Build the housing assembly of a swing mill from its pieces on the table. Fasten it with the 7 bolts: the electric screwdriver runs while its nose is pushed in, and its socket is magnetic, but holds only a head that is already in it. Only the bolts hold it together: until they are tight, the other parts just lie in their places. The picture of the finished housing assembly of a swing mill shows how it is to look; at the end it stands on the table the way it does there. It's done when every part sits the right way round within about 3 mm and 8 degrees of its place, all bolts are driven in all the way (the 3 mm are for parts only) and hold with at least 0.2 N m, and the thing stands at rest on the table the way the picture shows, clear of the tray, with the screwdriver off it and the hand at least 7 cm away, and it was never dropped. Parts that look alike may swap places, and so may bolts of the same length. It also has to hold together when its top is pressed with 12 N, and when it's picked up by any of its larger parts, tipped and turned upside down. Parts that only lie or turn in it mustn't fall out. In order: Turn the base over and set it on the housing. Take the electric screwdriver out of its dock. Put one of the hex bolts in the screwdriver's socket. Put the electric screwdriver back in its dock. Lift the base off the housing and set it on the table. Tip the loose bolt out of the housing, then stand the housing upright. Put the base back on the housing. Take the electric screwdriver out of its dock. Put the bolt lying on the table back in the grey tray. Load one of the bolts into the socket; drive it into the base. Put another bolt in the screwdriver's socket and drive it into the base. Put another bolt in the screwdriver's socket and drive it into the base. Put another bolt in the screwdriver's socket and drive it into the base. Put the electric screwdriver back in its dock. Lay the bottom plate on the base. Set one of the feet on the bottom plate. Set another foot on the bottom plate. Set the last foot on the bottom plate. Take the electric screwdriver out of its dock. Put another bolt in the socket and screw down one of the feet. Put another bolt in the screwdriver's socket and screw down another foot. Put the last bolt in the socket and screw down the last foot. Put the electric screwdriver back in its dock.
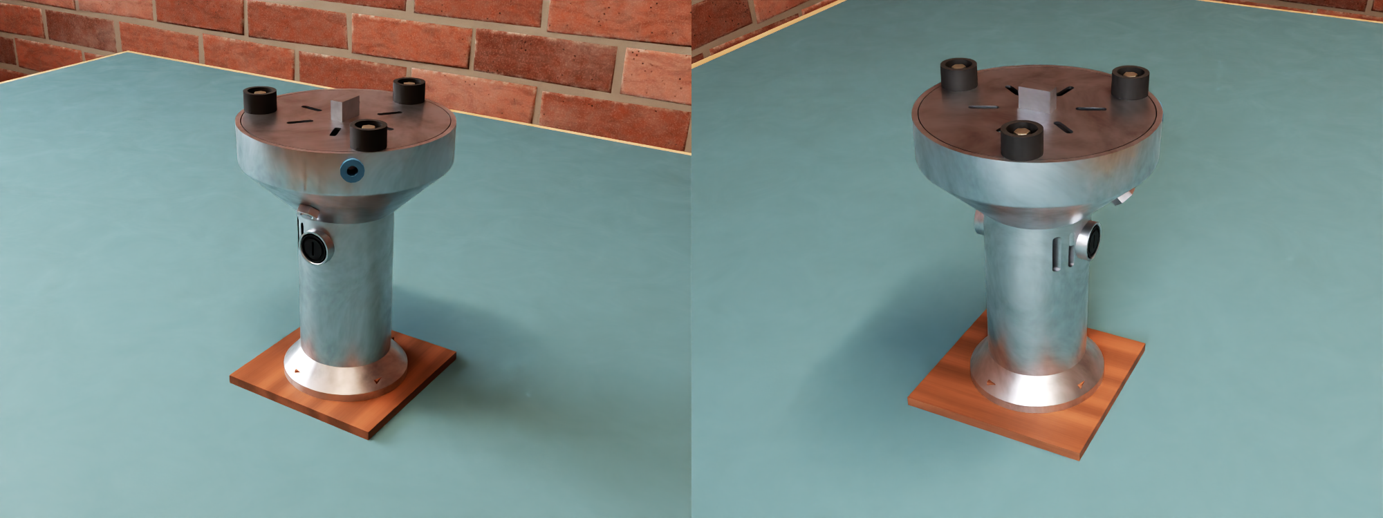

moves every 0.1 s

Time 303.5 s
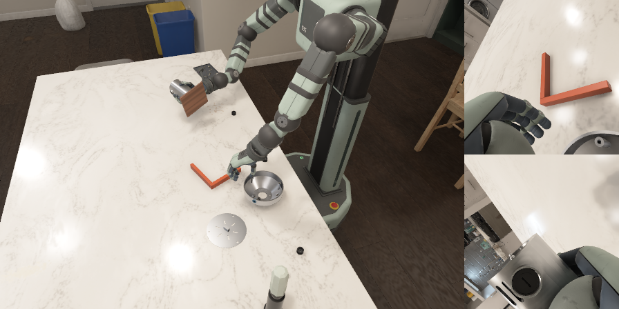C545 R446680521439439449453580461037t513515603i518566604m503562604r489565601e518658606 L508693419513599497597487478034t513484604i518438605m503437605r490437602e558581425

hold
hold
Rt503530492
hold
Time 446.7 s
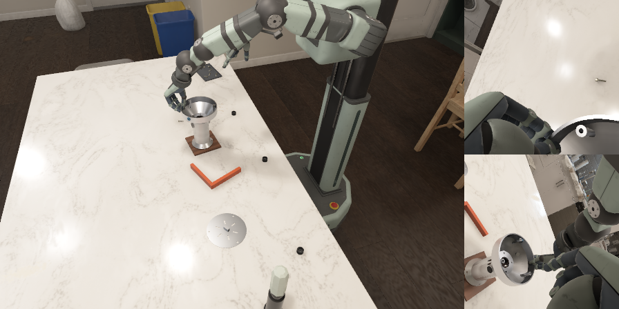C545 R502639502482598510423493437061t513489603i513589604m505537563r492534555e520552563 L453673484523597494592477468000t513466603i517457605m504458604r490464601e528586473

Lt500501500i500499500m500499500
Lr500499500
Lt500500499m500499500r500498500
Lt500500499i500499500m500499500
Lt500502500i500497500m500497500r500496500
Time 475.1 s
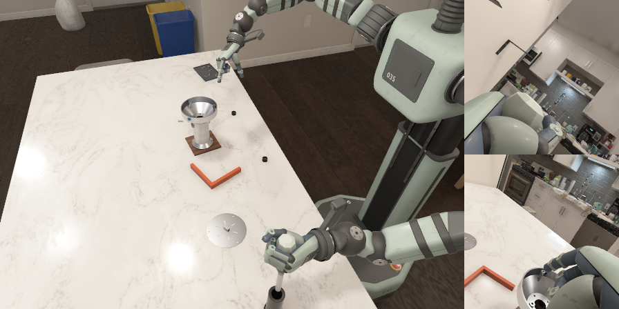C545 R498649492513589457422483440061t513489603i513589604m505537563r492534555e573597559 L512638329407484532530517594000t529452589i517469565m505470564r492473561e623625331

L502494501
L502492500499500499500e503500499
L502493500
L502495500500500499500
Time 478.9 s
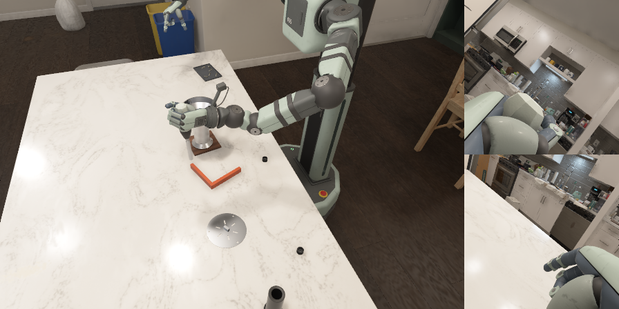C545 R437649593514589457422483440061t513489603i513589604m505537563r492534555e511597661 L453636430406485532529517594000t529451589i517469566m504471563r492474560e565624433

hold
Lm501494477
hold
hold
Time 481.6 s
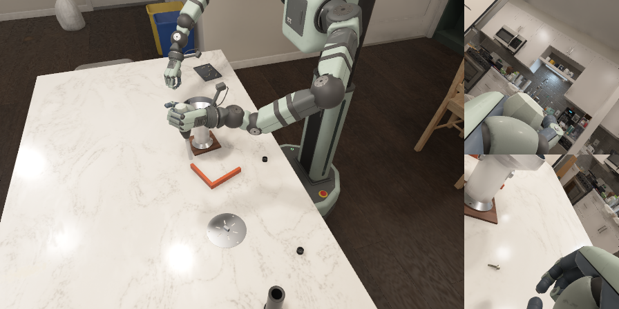C545 R440690535502599489464491407000t515529588i517543587m505537560r492534554e481604611 L452636430406485532529517594000t530452590i517469566m504471563r492474560e565624433

R503526463505491506500t500497503i498509505m500500502r500499502
R503525466505492505500t499496503m500500502
R503524471504493504500t499495503m500500503r500500502 Lt498488492r499492477
R502522480503495503500t500497502
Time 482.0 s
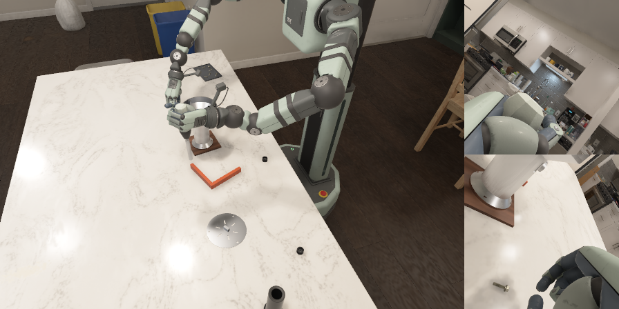C545 R441702519496600497477496403002t514529589i515550591m505537561r492533556e481613591 L452636429406485532529517594000t530452589i517469566m504471563r492474560e565624433

R501521492t500499501
R501519499
R501515502
R501508501 Lt498489494
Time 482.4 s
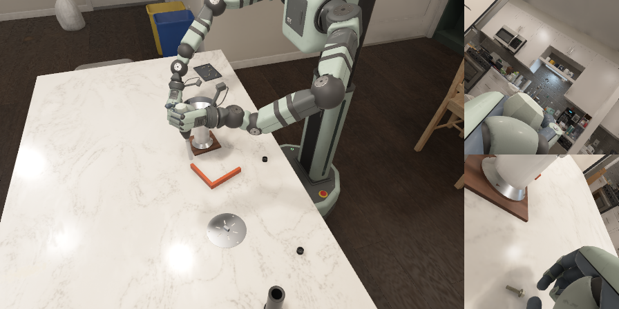C545 R441711516495600498479497402004t514527590i515551592m505537562r492534556e483620585 L452636430406485532529517594000t529451588i517469566m504471563r492475560e565624433

R501503501
Lm501494477
Lr500491477
R501498502 Lt499489494
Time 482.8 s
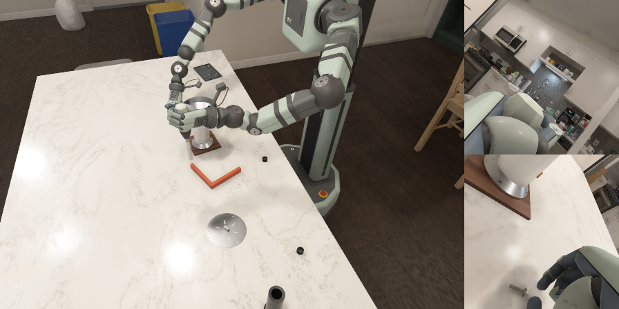C545 R441712516495600498479497402004t514528590i515551592m505537562r492534556e484621585 L452636430406485532529517594000t529451589i517469566m505471563r492475560e565624433

hold
hold
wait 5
R503501501
R507503501
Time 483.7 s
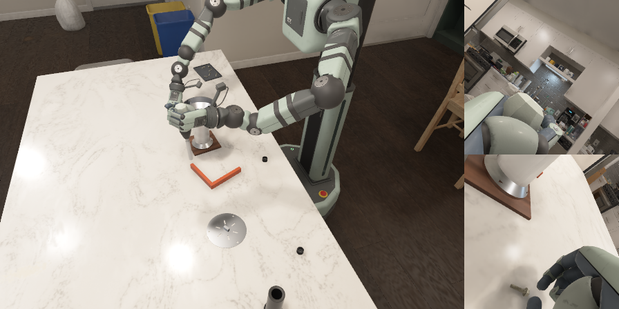C545 R441712516495600498479497402004t514528590i515551592m505537562r492534556e484621585 L452636430406485532529517594000t529451589i517469566m505471563r492475560e565624433

R509505500 Li500494477
R508506500
R506506500
R503506501
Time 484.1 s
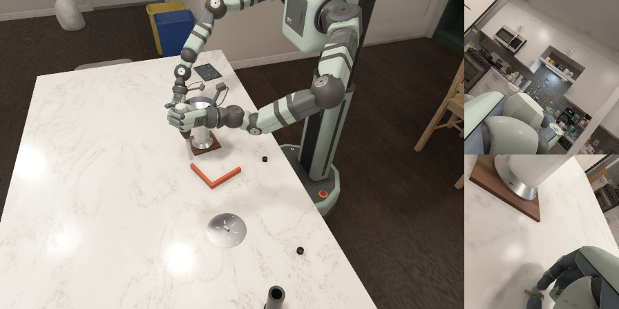C545 R444715516494600498479497402004t514528590i515551592m505537562r492534556e484623585 L452636430406485532529517594000t529451589i517469566m505471563r492475560e565624433

R501504501
Lr500491478
R501499501
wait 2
Lm500494477
hold
R501500502
R501501502
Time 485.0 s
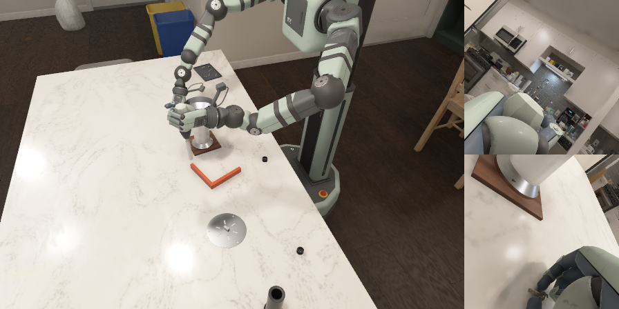C545 R444717516495600498479497402004t514528590i515551592m505537562r492534556e484624584 L452636430406485532529517594000t529451589i517469566m504471563r493475560e565624433

hold
R502501502
hold
Rt500501500i500499500
Rt501504499i501497499m500500499r500500499
Rt501506498i501495498m500500497r500500497
Rt501506497i501494497
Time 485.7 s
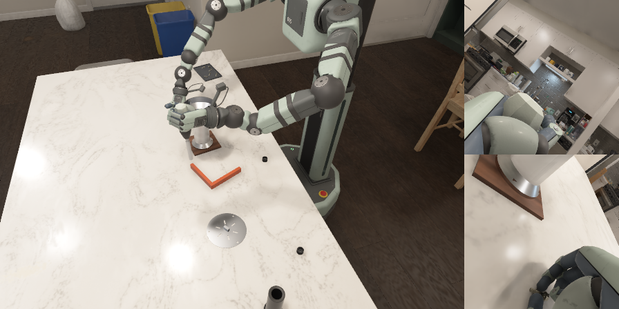C545 R444717516495600498479497402000t515531589i516548590m505537560r492534554e485624584 L452636430406485532529517594000t529451589i517469566m504471563r493475560e565624433

R501500501t500505498m500500497
R501500501i500497499m500500497r500500498 Li499494477
Rt500502500i500499500r500500498
Rt500503500i500498500m500500497r500500498
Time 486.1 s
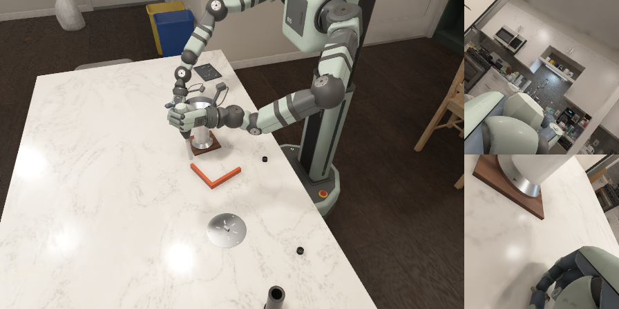C545 R444717516494600498479497402000t515534588i516546589m505537557r492534551e485624584 L452636430406485532529517594000t529451589i516469566m504471563r493475560e565624433

Ri500497499r500500498
R501501501m500500497r500500498
Rt500501500i500498500r500500498
Rm500501499r500501499
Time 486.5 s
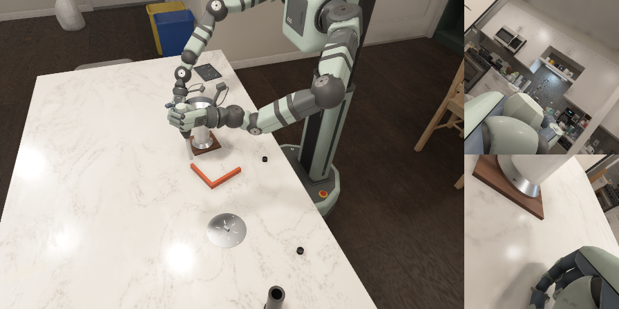C545 R444717516494600498479497402000t515534589i516546590m505537554r492534549e485625584 L452636430406485532529517594000t529451589i516469566m504471563r493475560e565624433

Rm500500501 Li500494477
R501500502i500499500
Rm500500502r500500501
hold
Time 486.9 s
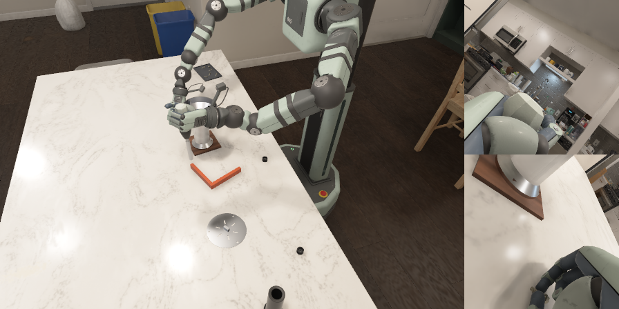C545 R444717516495600498479497402000t515533589i516546590m506537556r492535549e485624584 L452636430406485532529517594000t529451589i517469566m504471563r493475560e565624433

Rt500502500
hold
Re503492482
hold
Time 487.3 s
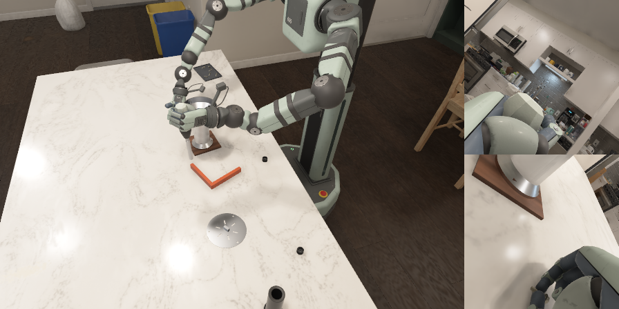C545 R444717516494600498479497402000t515534589i516546590m506537556r492535550e485623581 L452636430406485532529517594000t529451589i517469566m504471563r493475560e565624433

Ri500498500
Rt501502499
hold
hold
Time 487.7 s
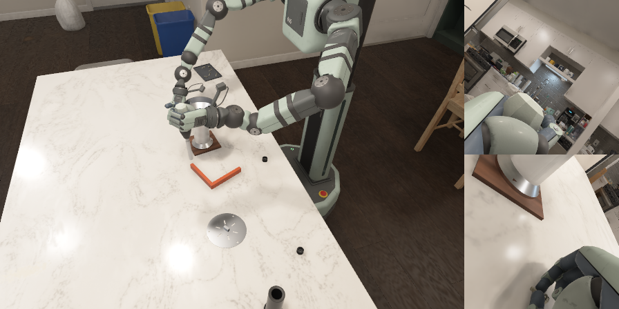C545 R444717516495600498479497402000t515534589i516546590m506537556r492535550e485621580 L452636430406485532529517594000t529451589i517469566m504471563r493475560e565624433

hold
hold
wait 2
Lm501493477
Re502502495
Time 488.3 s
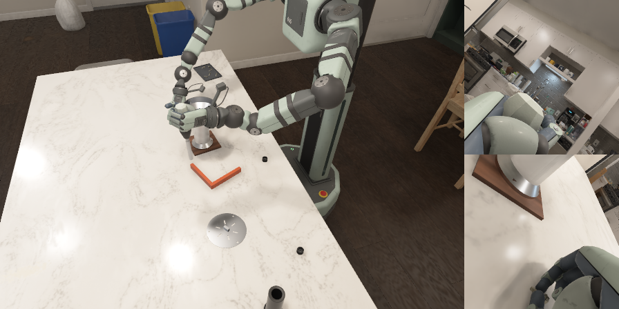C545 R444717516495600498479497402000t515534589i516546590m506537556r492535550e485622580 L452636430406485532529517594000t529451589i517469566m505471563r493475560e565624433

hold
hold
hold
hold
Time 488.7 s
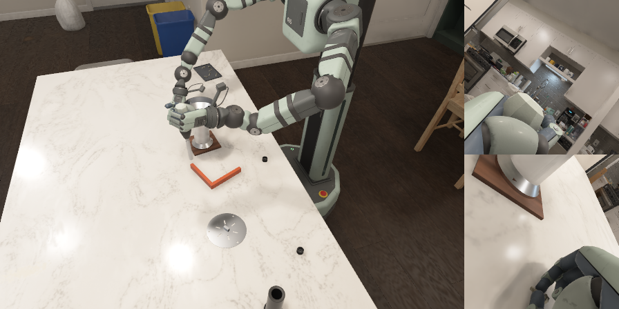C545 R444717516494600498479497402000t515534589i516546590m506537556r492535550e485621579 L452636430406485532529517594000t529451589i517469566m505471563r493475560e565624433

hold
hold
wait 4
R501499501
R501497501m500500501r500500501
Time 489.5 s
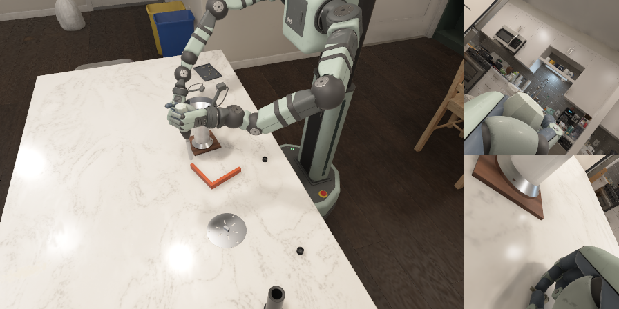C545 R444717516495600498479497402000t515534589i516546590m506537556r492535550e485621579 L452636430406485532529517594000t529451589i517469566m505471563r493475560e565624433

R502494501e500496496
R502491501t500503499i500497499
R501490501i501496498
Rt501505498 Lm500494477
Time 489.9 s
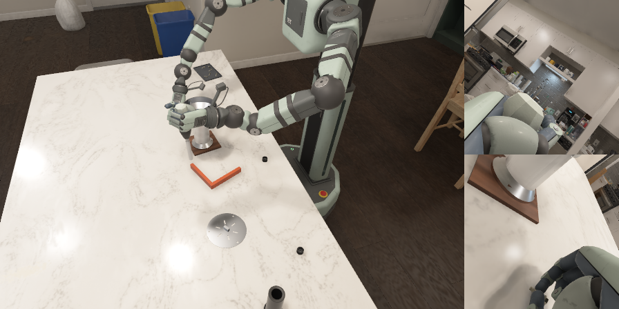C545 R444714516494600498479497402000t515534589i516546591m506537557r492535551e485617578 L452636430406485532529517594000t529451589i517469566m505471563r493475560e565624433

R501498502i501495498
Rt501506497i501494497m500500499r500500499
Rt501507497
Rt501508496i501493496
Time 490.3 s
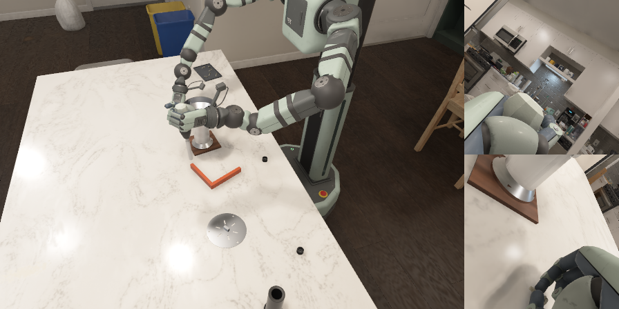C545 R444714516495600498479497402000t515534590i516545591m506537556r492535550e485617578 L452636430406485532529517594000t529451589i517469566m504471563r493475560e565624433

Ri502492496m500500499r500501499
Rt501509495i502491495m500500499
Ri501491494m500500498r500501498
Rt501510494i498491493
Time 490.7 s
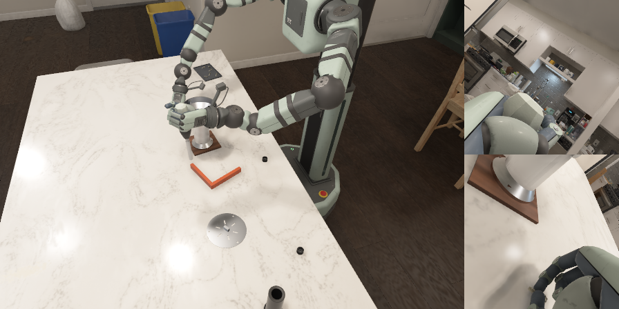C545 R444714516495600498479497402000t514534590i517545592m506537555r492536549e485617578 L452636430406485532529517594000t529451589i517469566m504471563r493475560e565624433

Rt502510494i501489493
R501499502i502489492m500501499
R502498508499497500500t503511494
R503498517499494500500r499500499
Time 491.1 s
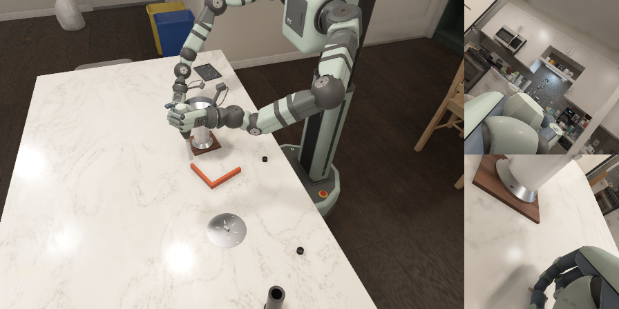C545 R444714518495600497482496402000t514535590i516546592m506538553r492536548e484617579 L452636429406485532529517594000t529451589i517469566m504471563r493475560e565624433

R505498525500491500500m500500499 Li499494477
R507498530500489500500
R508498533500488500500
R509498534500488500500
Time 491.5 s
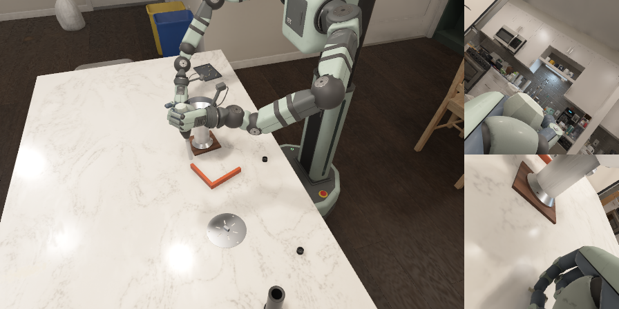C545 R447713531495600497499497400000t514535590i516546592m506538553r491536547e482614587 L452636430406485532529517594000t529451589i516469566m504471563r493475560e565624433

R507498534500489500500
R505498535500489500500
R506498534500488500500
R507498533499488500500t503510494 Lt499489494
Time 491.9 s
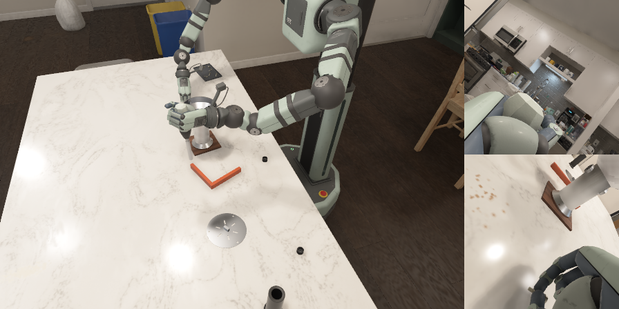C545 R449713545495600496517496401000t514535590i516546592m506538553r491536547e481611594 L452636430406485532529517594000t529451589i516469566m504471563r493475560e565624433

R507499533500488500500 Li500494477
R507499534500489499500
R506500533500489499500
R506500532500488500500
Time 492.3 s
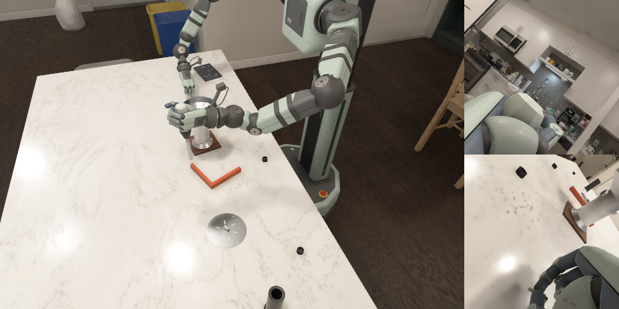C545 R451713560497600495534496406000t515535590i516546592m506538553r491536547e480611601 L452636430406485532529517594000t529451589i517469566m504471563r493475560e565624433

R506499532500488500500
R506498532500489500500
R506499533500489500500
R507500534500488500500
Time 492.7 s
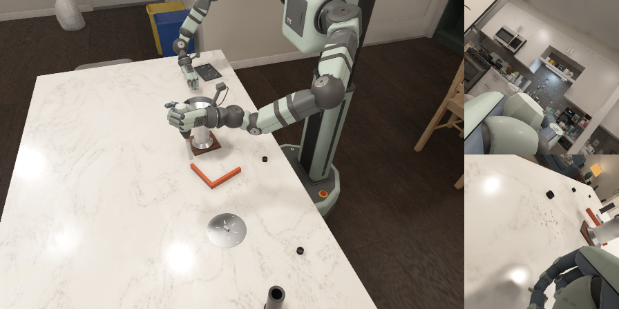C545 R454713574498600494550496413000t515535590i516546592m506538553r491536547e481612607 L452636430406485532529517594000t529451589i517469566m504471563r493475560e565624433

R507499534500488500500
R507498533500489500500
R508499532500489500500
R508499532500488500500 Lt499489493
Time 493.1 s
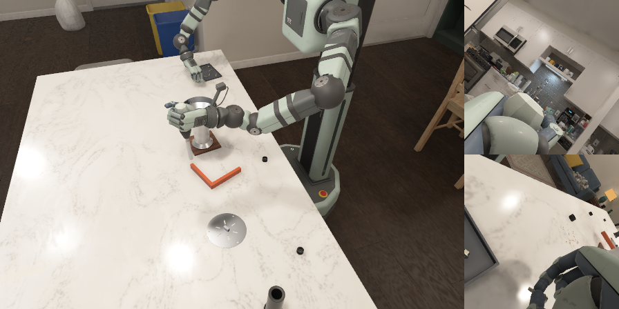C545 R456712589499600493565496424000t515535590i516546592m506538553r491536547e481614613 L452636430406485532529517594000t529451589i517469566m504471563r493475560e565624433

R508499532500488500500
R507499532500489500500
R508499532500488500500
R508499532500488500500
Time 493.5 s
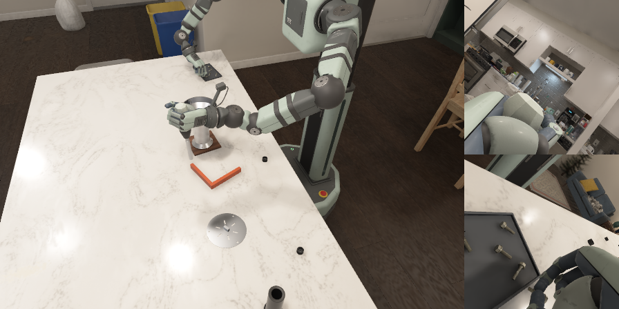C545 R459712603500600493578496437000t515535590i516546592m506538553r491536547e483616618 L452636430406485532529517594000t530451588i517469566m504471563r493475560e565624433

R507499532500489500500i502489491
R507499533500489500500 Lm501493477
R507501529500490500500t503510495
R507503523501491500500
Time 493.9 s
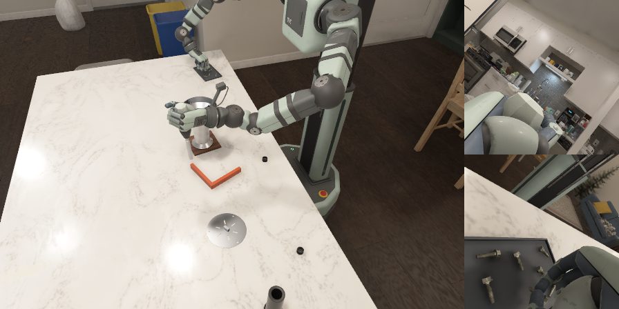C545 R462713616501600493587495450000t515534590i516545591m506538553r491536547e485620623 L452636430406485532529517594000t530451588i517469566m505471563r493475560e565624433

R504506514i503489492
R502509504
R502507500500500500500
hold
